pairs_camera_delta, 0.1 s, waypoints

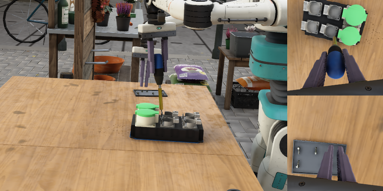R 1 -51 2175, -9 99 8, -99 -8 -14, 10. L 54 -96 1746, 5 97 24, -95 12 -30, 36. Base. Camera 1363, 6 -96 -27

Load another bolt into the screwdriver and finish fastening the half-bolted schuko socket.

R: position x=-6 y=-1 z=+57 rotation rx=+11.5 ry=-1.2 rz=-1.4 | L: position x=+0 y=-2 z=+0 grip=-10 | base forward=+0 left=+0 turn_left=+0.0
